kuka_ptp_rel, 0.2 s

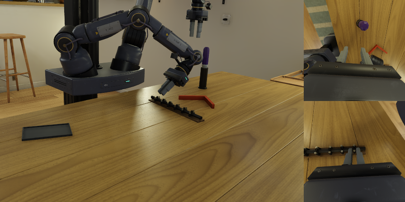R joints -43 83 -4 54 -35 103 -27, 438 36 47, -16 -76 -64, -99 16 5, 11. L joints -33 1 -41 97 -20 80 -105, 372 339 283, -1 -1 -100, 98 -18 -1, 38. Torso joints 454. Base. Camera 1264 -916 397, -65 70 -30, 72 69 5

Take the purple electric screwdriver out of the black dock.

R: PTP_REL {A1 -0.59, A2 -1.94, A3 0.05, A4 0.27, A5 0.13, A6 1.62, A7 -0.69}
